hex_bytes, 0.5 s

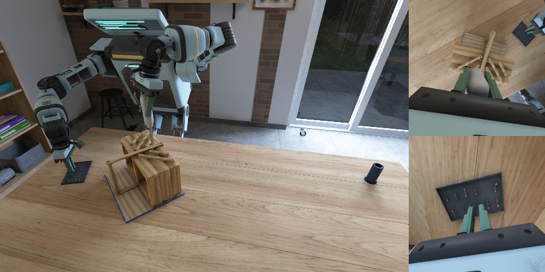R -612 670 771, 0 100 -1, 17 -1 -99, 12. L -208 346 700, -20 97 -16, -61 0 79, 33. Base. Camera 1468, 0 54 84, 100 0 0

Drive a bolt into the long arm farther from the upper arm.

7BF80483B800800800E4A800800800800800800FF9800800800
